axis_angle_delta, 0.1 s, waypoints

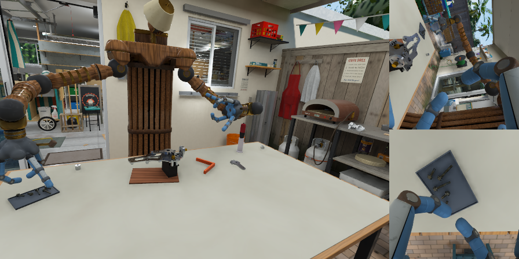R 692 -585 89, 0 0 -100, 78 -62 0, 17, tips 0 -19 163, 146 0 157, 0 17 163, -146 0 157. L 580 259 354, -4 -100 -6, 51 -7 86, 39, tips 0 30 163, 146 0 158, 0 -29 163, -144 0 159. Base. Camera 1548 -196 540, -90 33 -27, 33 94 7

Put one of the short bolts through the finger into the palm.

right position: 0.0 -0.1 -0.1; rotation: 0.00 0.00 1.00 15.0; gripper: 1.4; thumb: 0.0 0.2 0.0; index: 0.0 0.0 0.1; middle: 0.0 0.1 0.0; ring: -0.1 0.0 0.0
left position: 0.0 0.1 -0.1; rotation: -1.00 0.03 0.03 0.1; gripper: 4.0; thumb: 0.0 0.0 0.0; index: 0.0 0.0 0.0; middle: 0.0 0.0 0.0; ring: -0.2 0.0 -0.2
base: 0.0 0.0 0.0
